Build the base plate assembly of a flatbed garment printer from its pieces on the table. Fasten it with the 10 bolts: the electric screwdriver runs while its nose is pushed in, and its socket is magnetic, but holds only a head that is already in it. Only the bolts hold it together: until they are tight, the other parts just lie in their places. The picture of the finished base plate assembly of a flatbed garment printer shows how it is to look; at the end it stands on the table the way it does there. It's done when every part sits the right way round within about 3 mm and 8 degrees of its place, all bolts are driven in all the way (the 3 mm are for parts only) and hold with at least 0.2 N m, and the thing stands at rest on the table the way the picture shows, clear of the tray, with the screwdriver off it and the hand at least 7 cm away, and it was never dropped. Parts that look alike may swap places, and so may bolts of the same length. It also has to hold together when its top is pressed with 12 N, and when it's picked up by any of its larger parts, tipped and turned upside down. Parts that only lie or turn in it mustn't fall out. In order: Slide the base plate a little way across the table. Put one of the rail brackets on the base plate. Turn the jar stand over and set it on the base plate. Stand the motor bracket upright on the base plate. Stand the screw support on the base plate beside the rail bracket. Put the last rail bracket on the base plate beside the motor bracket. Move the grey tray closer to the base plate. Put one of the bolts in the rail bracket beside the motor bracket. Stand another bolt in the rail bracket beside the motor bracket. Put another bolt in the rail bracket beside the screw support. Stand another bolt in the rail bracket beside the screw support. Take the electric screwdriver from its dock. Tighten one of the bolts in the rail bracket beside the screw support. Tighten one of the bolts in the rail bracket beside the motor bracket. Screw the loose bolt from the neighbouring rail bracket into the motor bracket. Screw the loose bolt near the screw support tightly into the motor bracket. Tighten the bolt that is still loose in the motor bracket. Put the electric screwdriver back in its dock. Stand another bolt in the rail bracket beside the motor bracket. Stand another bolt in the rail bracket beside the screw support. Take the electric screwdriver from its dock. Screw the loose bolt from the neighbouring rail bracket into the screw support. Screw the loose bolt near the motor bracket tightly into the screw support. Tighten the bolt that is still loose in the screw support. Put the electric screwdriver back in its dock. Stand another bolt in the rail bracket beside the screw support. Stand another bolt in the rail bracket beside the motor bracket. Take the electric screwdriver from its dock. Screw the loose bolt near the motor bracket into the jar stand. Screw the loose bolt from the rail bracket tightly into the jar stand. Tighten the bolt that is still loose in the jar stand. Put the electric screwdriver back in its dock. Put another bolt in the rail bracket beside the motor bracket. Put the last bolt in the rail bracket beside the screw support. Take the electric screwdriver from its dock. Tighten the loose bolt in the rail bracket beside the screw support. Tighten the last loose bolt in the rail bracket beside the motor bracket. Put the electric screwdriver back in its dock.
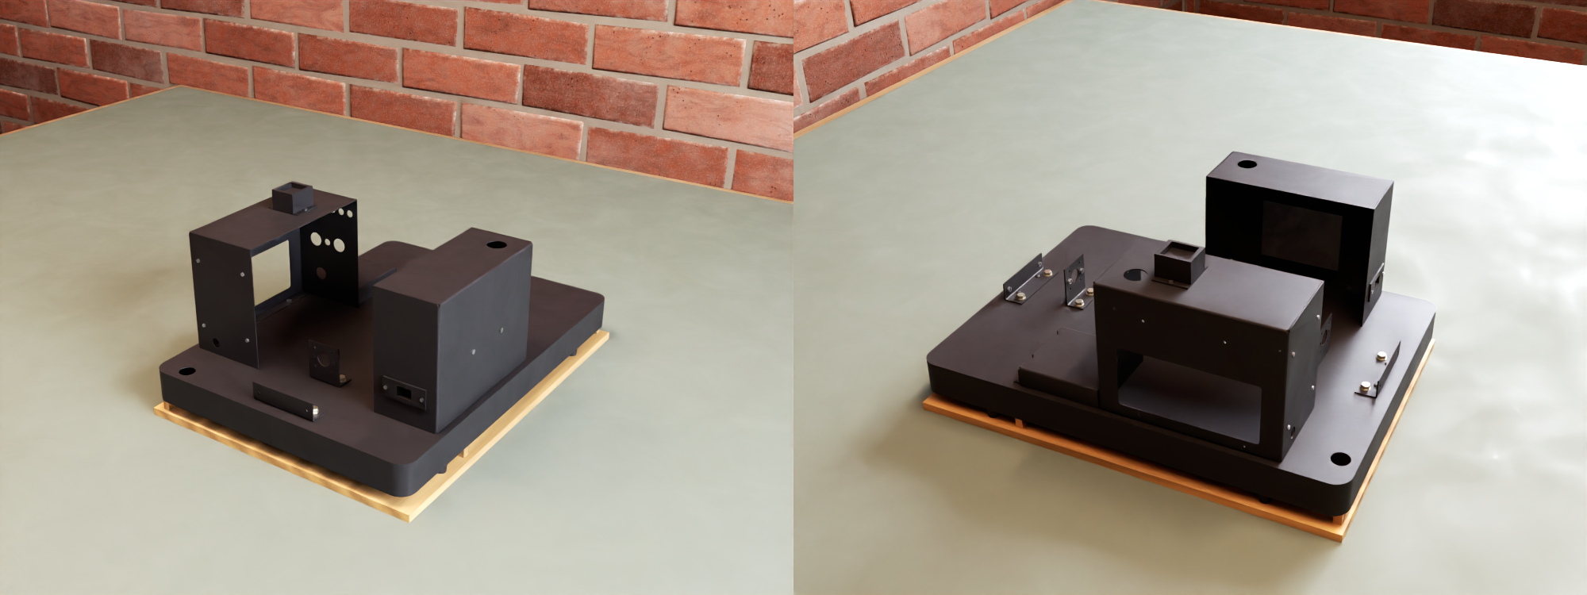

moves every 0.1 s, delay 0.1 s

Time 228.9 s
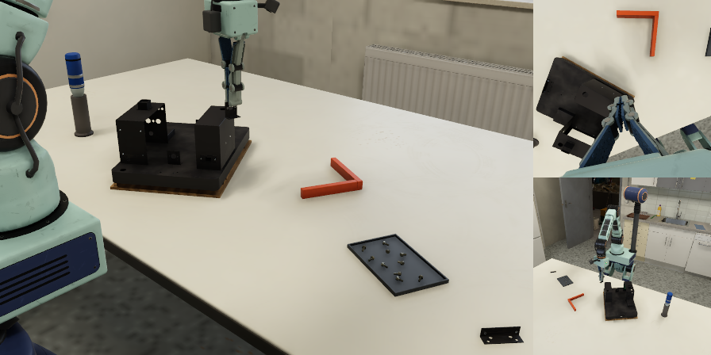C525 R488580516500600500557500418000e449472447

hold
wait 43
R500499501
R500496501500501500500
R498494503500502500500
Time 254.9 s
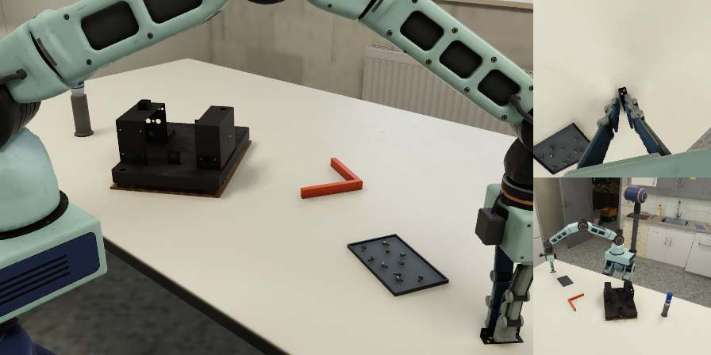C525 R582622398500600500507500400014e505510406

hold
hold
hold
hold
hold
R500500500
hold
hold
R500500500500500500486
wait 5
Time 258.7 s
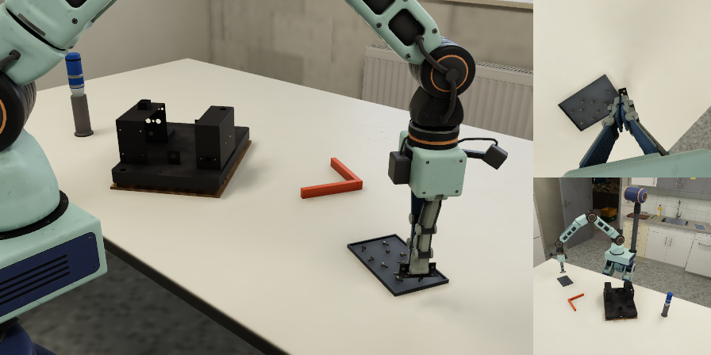C525 R554612424501600500507500400000e487485420

R462498535
R463498534
R468498529
R473499524
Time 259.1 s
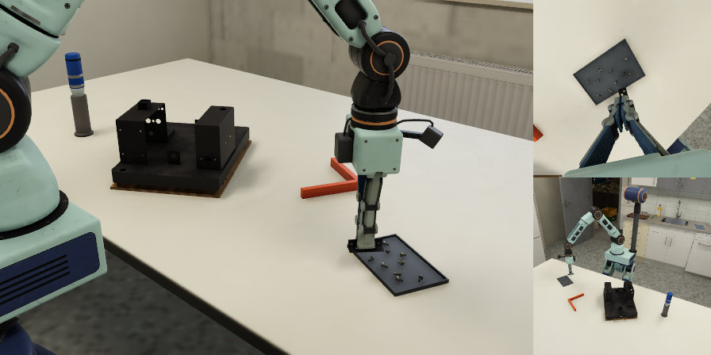C525 R538611439501600500507500400000e477479427

R481499517
R489500511
R495500505
hold
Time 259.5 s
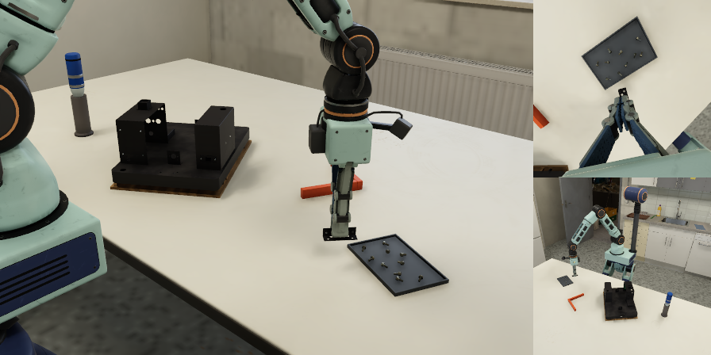C525 R533611444500600500507500400000e474477429

R500500500
hold
hold
R500500500
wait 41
R500498501
R499495502500499500500
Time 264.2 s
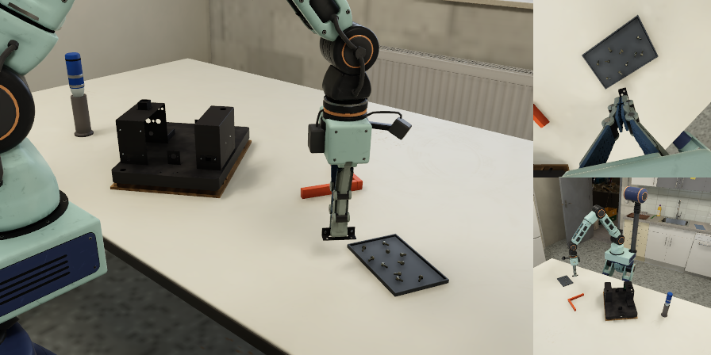C525 R532611444500600500507500400000e474477429

R497492505500495500500
R493491511500489500500
R489491520500483500500
R484491528500475500500
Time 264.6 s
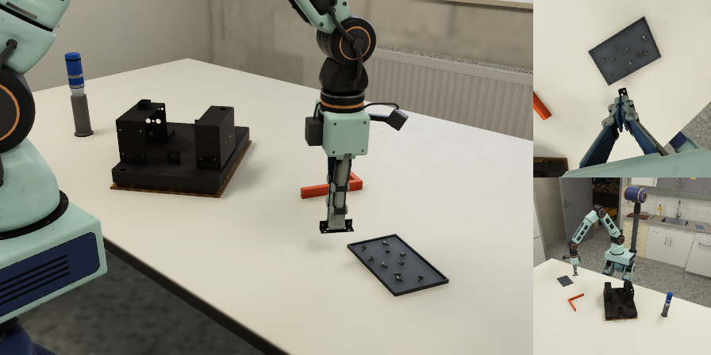C525 R530607448500600500519500402000e471475429

R480494533500470500500
R477497534500467500500
R474499535500465500500
R472499535500465501500
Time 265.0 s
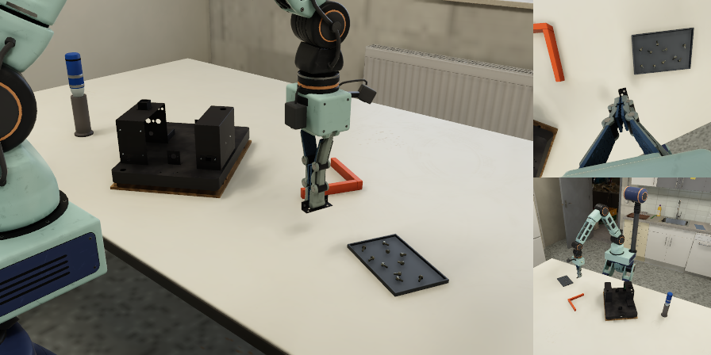C525 R520605464501600500567500425000e467473431

R471498535500465501500
R472498533500465500500
R470498532501464500500
R468498531501464500500
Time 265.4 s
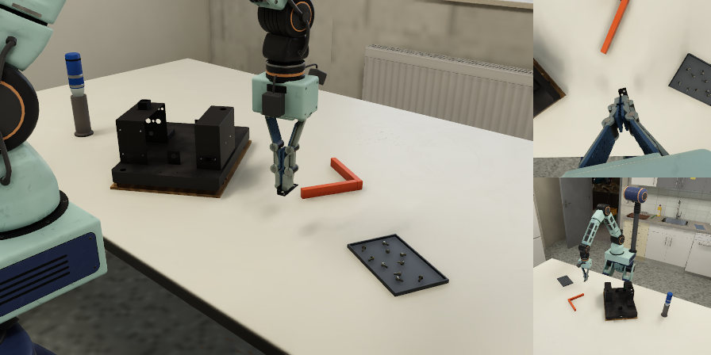C525 R507604479501600500596499471000e464472434

R467499529500465500500
R464499528500465501500
R463499525500465501500
R462498522501465500500
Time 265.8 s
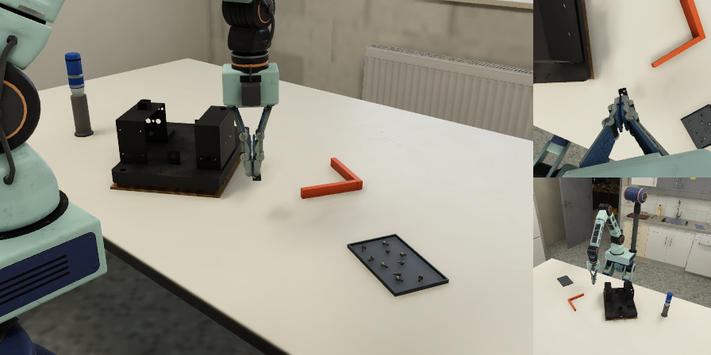C525 R493604490500600500598500518000e461472437

R461498521501465500500
R460498519500465501500
R459498518500465501500
R460497517500465500500
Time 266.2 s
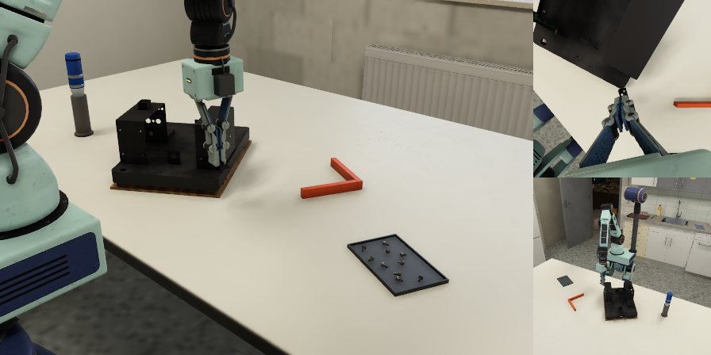C525 R476603499500600500575500566000e457471439

R463498516500466500500
R464501515500468501500
R470504512500474501500
R477507509501481500500
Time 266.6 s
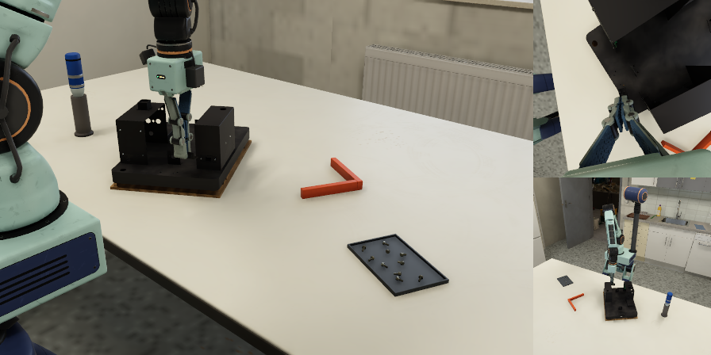C525 R459603505500600500533500594000e456472442

R485509506501488500500
R492509502500494501500
R498507500500498501500
hold
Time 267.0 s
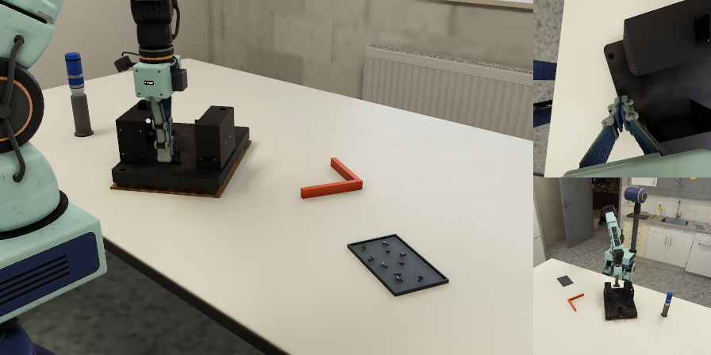C525 R454606507500600500518500598000e456474445

hold
hold
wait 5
R500501500
R500504500
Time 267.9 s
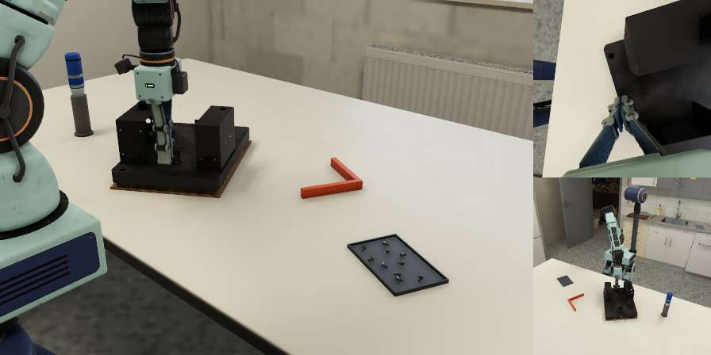C525 R454607507500600501518499598000e457474445

R500507500
R500509500500500499500
R500508500
R500506500
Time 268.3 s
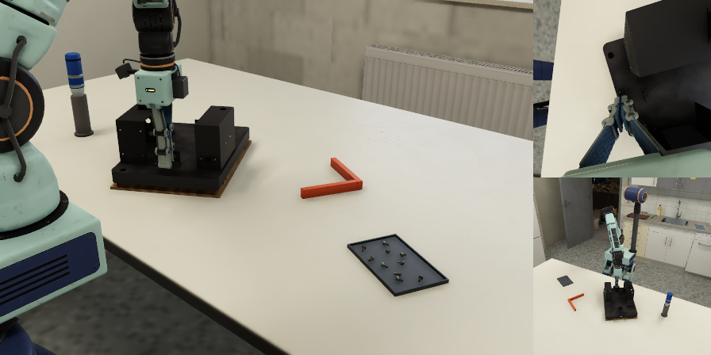C525 R454610507500600501518499598000e457476448

R500504500
R500502500
hold
hold
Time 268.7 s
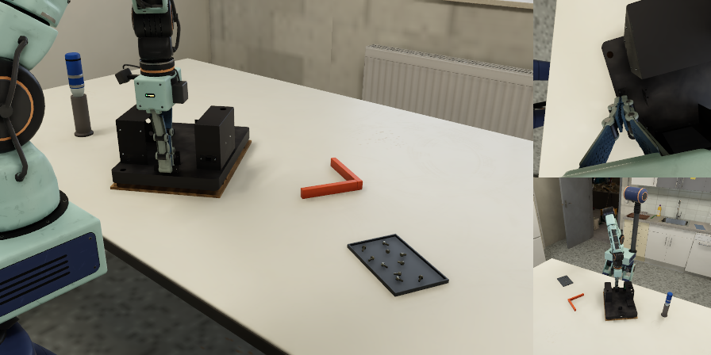C525 R454611507500600501518499598000e457476448

hold
hold
hold
hold
R499500499500500499500
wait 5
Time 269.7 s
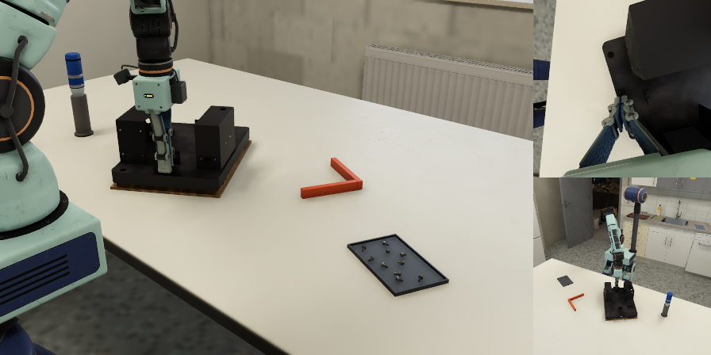C525 R454611507501600501518499598000e456476448

hold
R500500501
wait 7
R500501500
R500503500e503505500
R500504500
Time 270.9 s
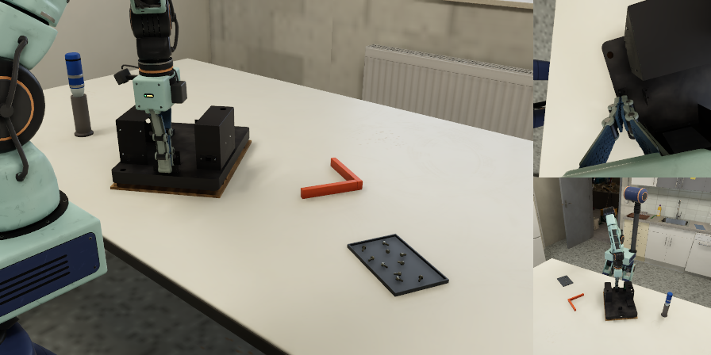C525 R454612507501600501518499598000e457477448

R500502500
hold
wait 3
R500501500500500500514
hold
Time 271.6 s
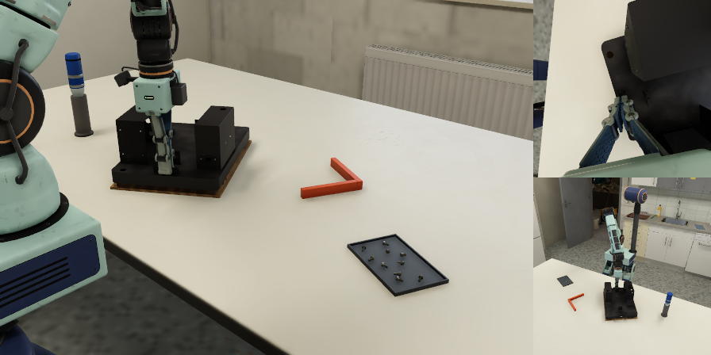C525 R454612507501600501518499598000e457477448

R500501500500500500505
hold
hold
R500500500
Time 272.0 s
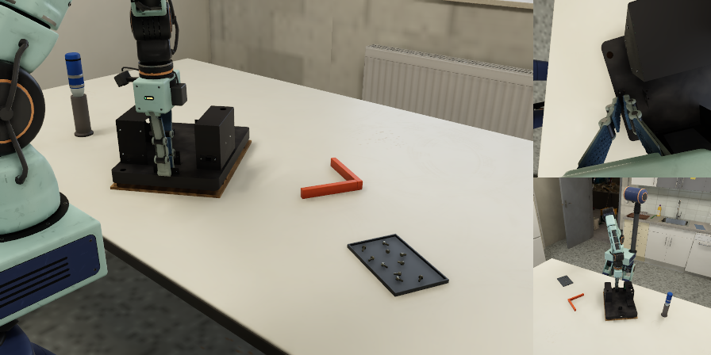C525 R454613507501600501518499598007e457477448

hold
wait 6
R500499500
R500497500
R500496500
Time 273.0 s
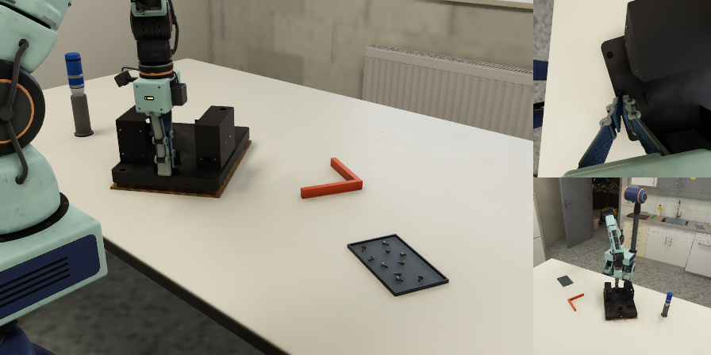C525 R454612507501600501518499598007e457477448

R500497500
hold
hold
hold
hold
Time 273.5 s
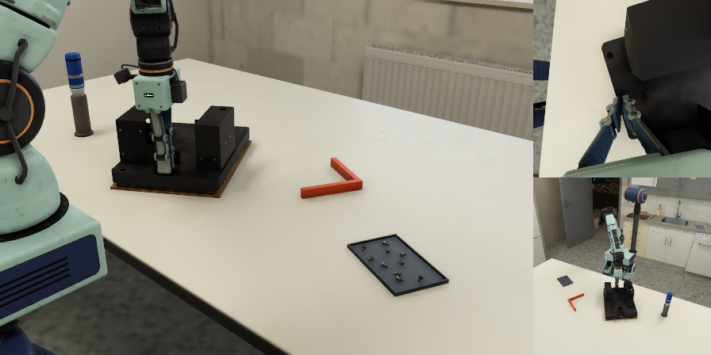C525 R454611507501600501518499598007e457476448

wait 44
R500499500
R500494500
R500488500499500500500
R500482499
R500476499
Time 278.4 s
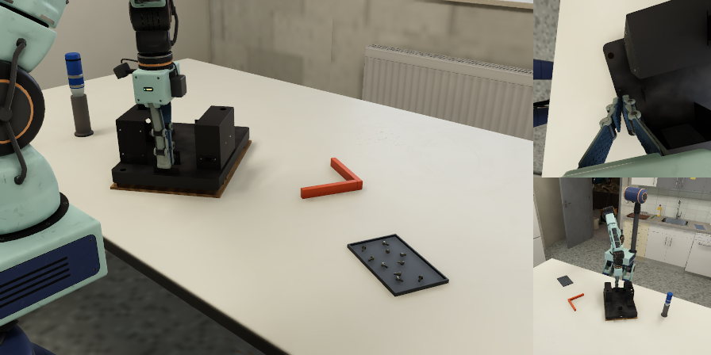C525 R453606507501600500518500598007e456474445

R502470499
R504470498500501500505
R512475495500503500500
R521481490500506500512
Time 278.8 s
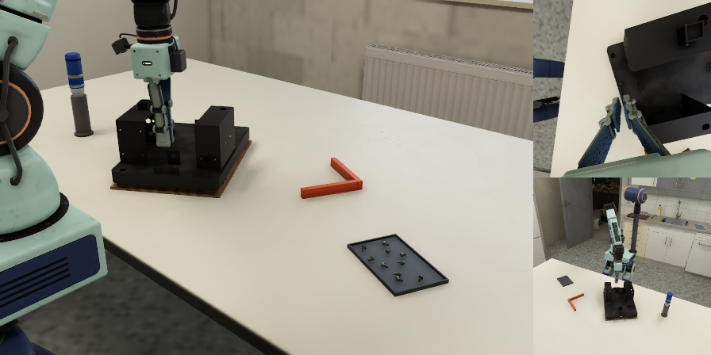C525 R456594506502600500520499598011e453469437

R530490484500508501500
R537498480499510501508
R542504479499511500500
R545507479500511500509
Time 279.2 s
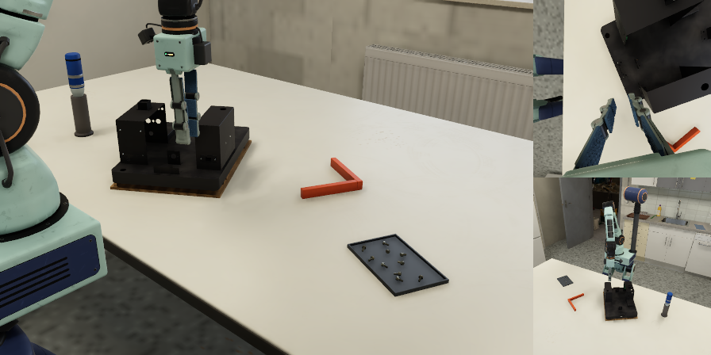C525 R472592498501600500534500594029e455468431

R545508478500512500500
R544507478500512500509
R543507477500512499500
R542507475500512499508
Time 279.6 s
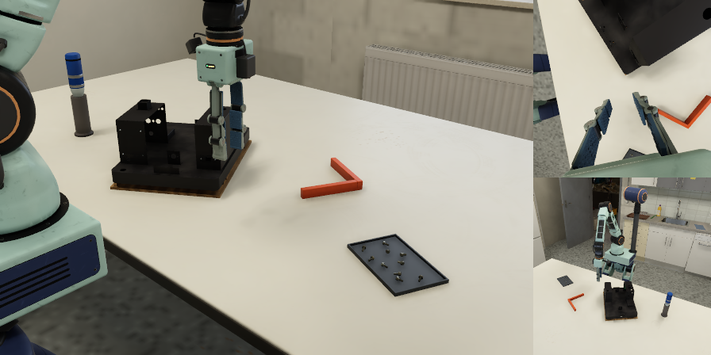C525 R493596487500600500552500585051e461469427

R542506474500511499500
R542506474500511500509
R541507474500512500500
R542507473500512499509
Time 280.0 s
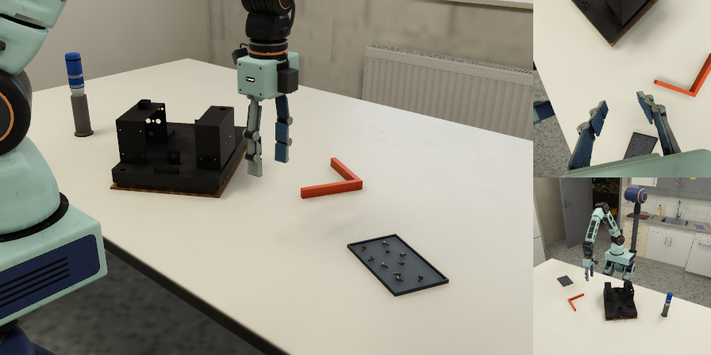C525 R510598477500600500565500576066e468472423

R540506472500512499500
R539506471500512500509
R539507471500512500500
R540507470499512499510
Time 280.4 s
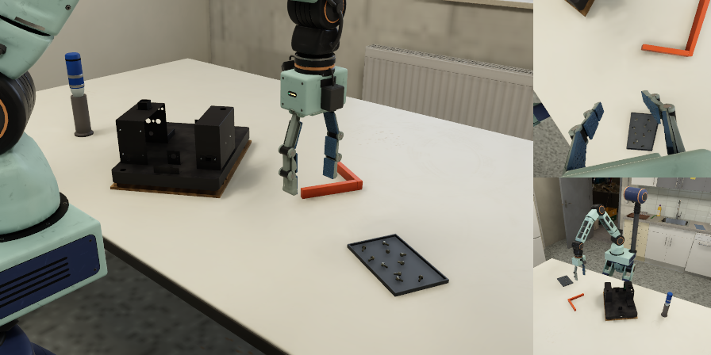C525 R527601464500600500578500563084e475476419

R539508469499511499500
R539508467500512499509
R540508467500512500500
R537507469500511500506
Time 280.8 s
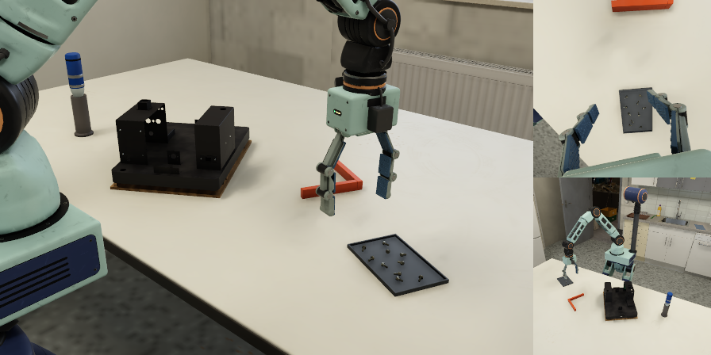C525 R545604450500600500588500548103e484482415

R532506472500510499500
R523504479500508499500
R515503485500505499500
R509502491500503499500
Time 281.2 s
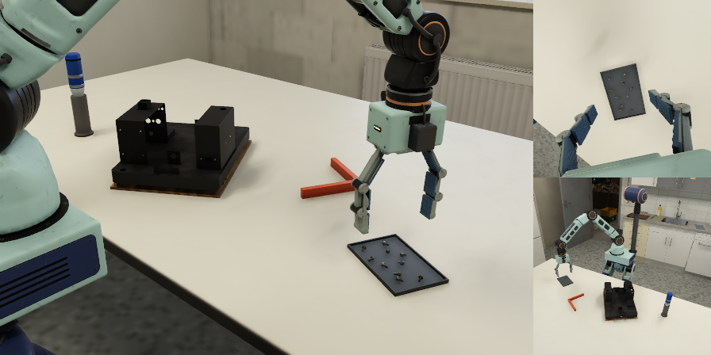C525 R556607440500600500593500537110e489487412

R504501496
hold
R500500500500500500505
hold
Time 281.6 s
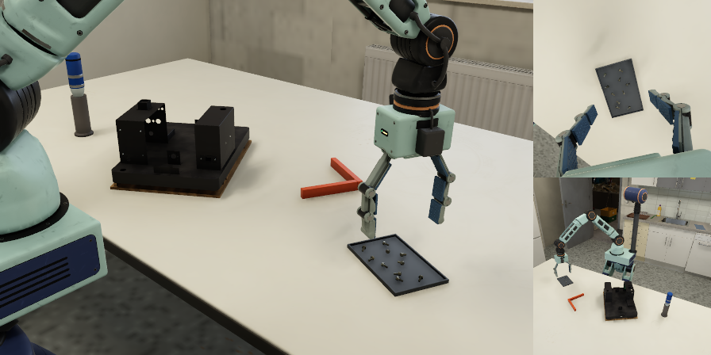C525 R557607439500600500593500536115e489488411

hold
hold
R500500500500500500497
hold
hold
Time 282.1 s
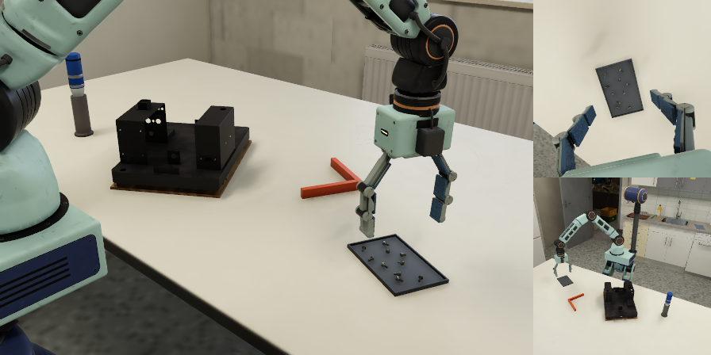C525 R557607439500600500593500536111e490488411

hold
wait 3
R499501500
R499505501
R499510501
